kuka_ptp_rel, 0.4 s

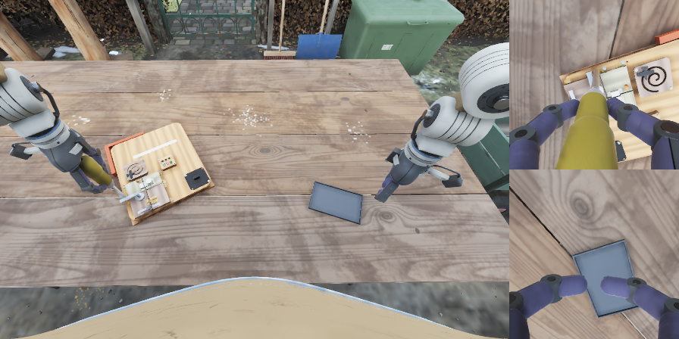R joints 103 48 -115 117 -72 0 17, 338 -319 115, -1 -1 -100, -77 64 0, 11, tips 0 -14 130, 0 13 131. L joints 101 56 -102 110 -83 4 -23, 353 366 150, -1 -1 -100, 97 24 -1, 22, tips 0 19 145, 0 -20 146. Torso joints 500. Base. Head 0 57. Camera 91 0 595, 54 0 -84, 0 -100 0

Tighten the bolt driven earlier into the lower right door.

R: PTP_REL {A1 0.65, A2 0.15, A3 0.27, A4 0.42, A5 -0.49, A6 0.52, A7 0.29}
R: GRIP(10.8)
L: PTP_REL {A1 4.18, A2 -0.27, A3 -3.80, A4 0.68, A5 1.21, A6 1.95, A7 0.62}
L: GRIP(6.9)
SET_torso({t1 -4.0})
